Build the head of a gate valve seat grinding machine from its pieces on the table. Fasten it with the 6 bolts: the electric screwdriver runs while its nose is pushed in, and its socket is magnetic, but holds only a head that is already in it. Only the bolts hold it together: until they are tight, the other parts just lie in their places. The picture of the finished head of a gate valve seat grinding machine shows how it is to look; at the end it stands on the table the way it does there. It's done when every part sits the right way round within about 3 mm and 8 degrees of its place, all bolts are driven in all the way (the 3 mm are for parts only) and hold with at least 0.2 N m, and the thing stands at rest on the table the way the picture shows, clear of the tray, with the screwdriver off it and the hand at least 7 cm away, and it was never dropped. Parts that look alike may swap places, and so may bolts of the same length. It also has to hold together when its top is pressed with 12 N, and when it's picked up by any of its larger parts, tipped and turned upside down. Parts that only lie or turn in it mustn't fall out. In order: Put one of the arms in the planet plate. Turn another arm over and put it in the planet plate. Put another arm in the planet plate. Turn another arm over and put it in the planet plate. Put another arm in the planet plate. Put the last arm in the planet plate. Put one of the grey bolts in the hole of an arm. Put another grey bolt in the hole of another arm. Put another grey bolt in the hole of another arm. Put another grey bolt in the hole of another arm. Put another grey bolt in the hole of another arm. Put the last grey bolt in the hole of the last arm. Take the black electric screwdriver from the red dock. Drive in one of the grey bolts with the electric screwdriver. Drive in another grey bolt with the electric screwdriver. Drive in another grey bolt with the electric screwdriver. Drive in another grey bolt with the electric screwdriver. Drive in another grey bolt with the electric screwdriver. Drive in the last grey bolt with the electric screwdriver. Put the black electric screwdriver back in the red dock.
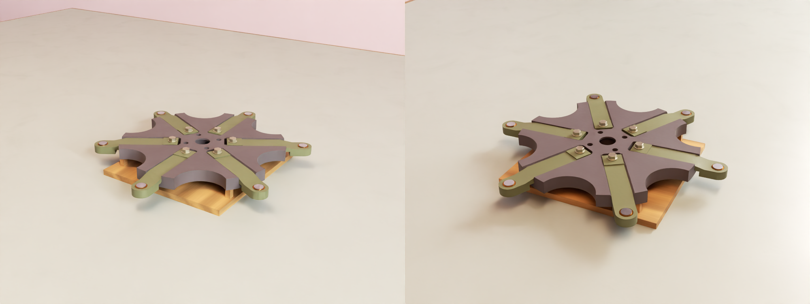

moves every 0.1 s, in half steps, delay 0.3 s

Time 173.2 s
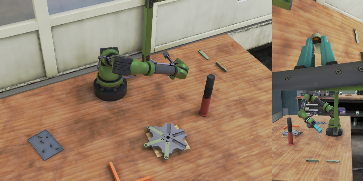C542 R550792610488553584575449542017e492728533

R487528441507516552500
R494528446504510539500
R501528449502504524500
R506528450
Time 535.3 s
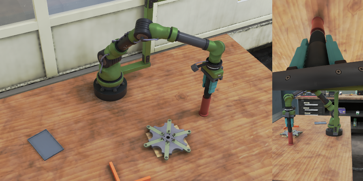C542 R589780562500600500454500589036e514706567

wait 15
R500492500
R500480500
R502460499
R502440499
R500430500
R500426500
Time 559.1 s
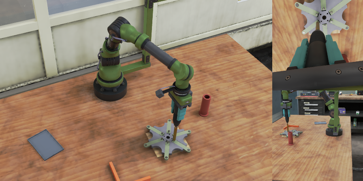C542 R550773512500600500454500589036e490701559

hold
R500504500
hold
R500506500
hold
R500506500
hold
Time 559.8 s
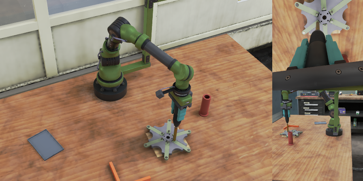C542 R551773512500600500454500589036e490701559

R500506500
hold
R498508501
hold
hold
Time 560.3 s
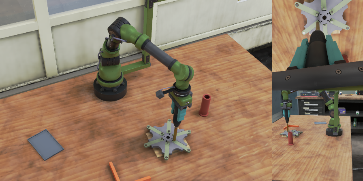C542 R551773512500600500454500589036e490701559

R500506500
R500508500
hold
R499508498
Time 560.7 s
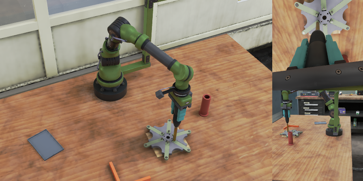C542 R550774513500600499454501589036e490701559

hold
R500508500
hold
R500508500
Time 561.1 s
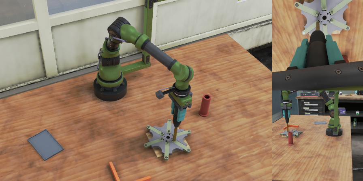C542 R550774512500600500454500589036e490701558

hold
hold
R500508500
R500510500
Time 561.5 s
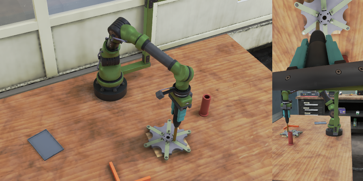C542 R551774512500600500454500589036e490701558

hold
hold
hold
hold
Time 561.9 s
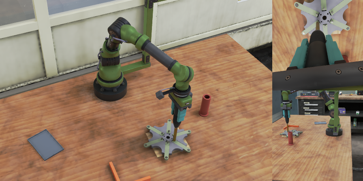C542 R551774512500600500454500589036e490701558

R500508500
hold
hold
R497508499
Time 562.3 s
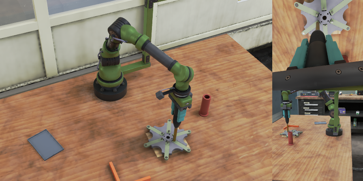C542 R551775512500600500454500589036e490701558

hold
R500508500
R500508500
R500508500
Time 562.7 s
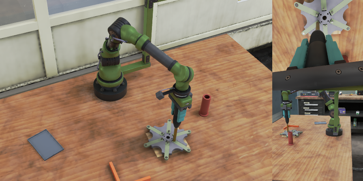C542 R550775512500600500454500589036e490701558

hold
hold
R500508500
hold
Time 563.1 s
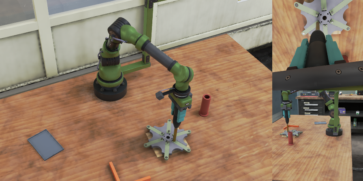C542 R551775512500600500454500589036e490701558

hold
R499508498
hold
R498508501
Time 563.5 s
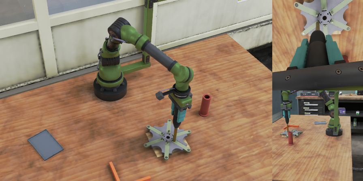C542 R551775512500600500454500589036e490701558

R498508501
hold
hold
R500510500
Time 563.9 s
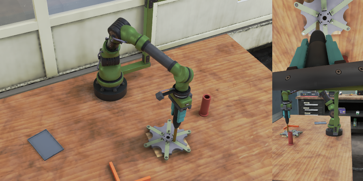C542 R550775512500600499454500589036e490701558

hold
hold
hold
hold
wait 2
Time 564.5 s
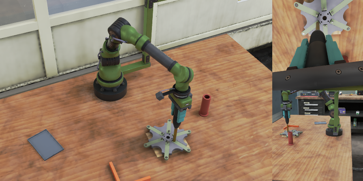C542 R551775512500600500454500589036e490701558

hold
hold
hold
hold
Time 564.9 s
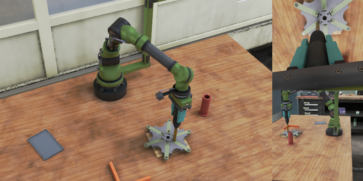C542 R551775512500600500454500589036e490701558

hold
hold
hold
hold
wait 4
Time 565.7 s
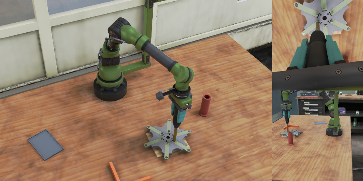C542 R551775512500600500454500589036e490701558

hold
hold
hold
hold
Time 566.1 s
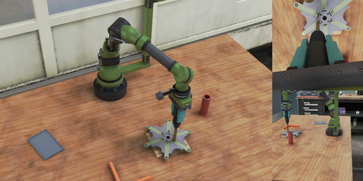C542 R551775512500600500454500589036e490701558

hold
hold
hold
hold
hold
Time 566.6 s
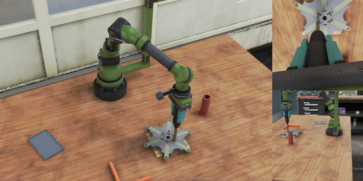C542 R551775512500600500454500589036e490701558

hold
hold
hold
hold
hold
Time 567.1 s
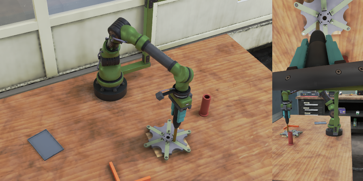C542 R551775512500600500454500589036e490701558

hold
hold
hold
hold
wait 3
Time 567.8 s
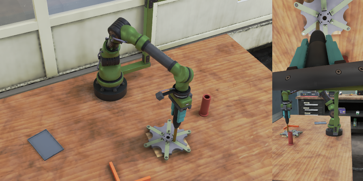C542 R551775512500600500454500589036e490701558

hold
hold
hold
hold
hold
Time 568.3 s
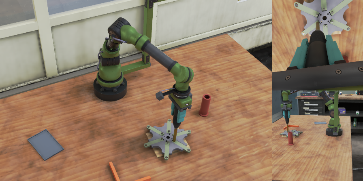C542 R551775512500600500454500589036e490701558

hold
hold
hold
hold
hold
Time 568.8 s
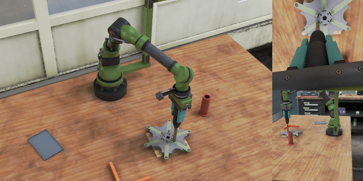C542 R551775512500600500454500589036e490701558

hold
hold
hold
hold
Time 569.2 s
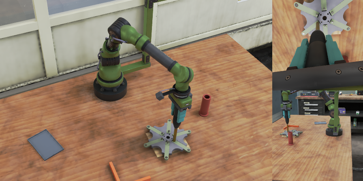C542 R551775512500600500454500589036e490701558

hold
hold
hold
hold
hold
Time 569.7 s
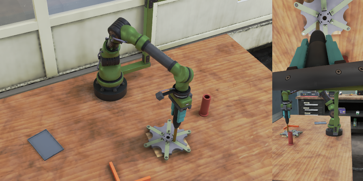C542 R551775512500600500454500589036e490701558

hold
R498506501
R498496501
R500486500
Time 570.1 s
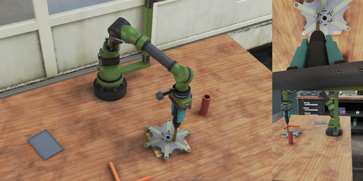C542 R551775512500600500454500589036e490701558

R497478499
R494468497
R482474492
R474486487
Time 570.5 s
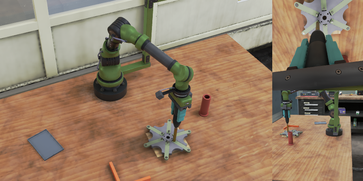C542 R550773513500600500454500589036e490700559

R470494487
R472500488
R484506493
R494508497
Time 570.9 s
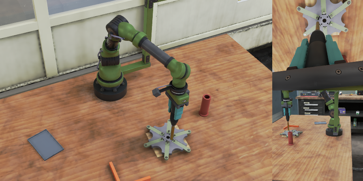C542 R545770510500600500454500589036e487699560

hold
hold
hold
hold
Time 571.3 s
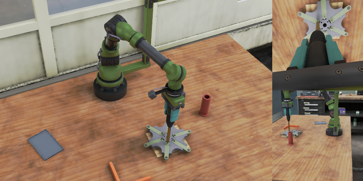C542 R543771509500600500454500589036e486699560

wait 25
R500500500
R500502500
R500504500
R500504500
R500504500
hold
